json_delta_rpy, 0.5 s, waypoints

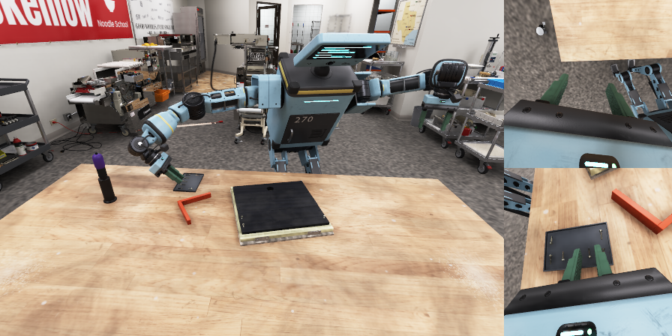R 307 -668 37, 13 70 -71, 98 -19 0, 24. L 440 371 257, 0 0 -100, -50 -86 0, 71. Base. Camera 1292 -552 594, -87 17 -47, 19 98 1

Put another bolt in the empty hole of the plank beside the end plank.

{"right": {"position": {"x": 0.0, "y": 0.0, "z": -4.0}, "rotation": {"roll": -0.1, "pitch": 0.1, "yaw": -0.1}}, "left": {"position": {"x": 0.0, "y": -0.1, "z": -0.1}}, "base": {"forward": 0.0, "left": -0.1, "turn_left": 0.0}}
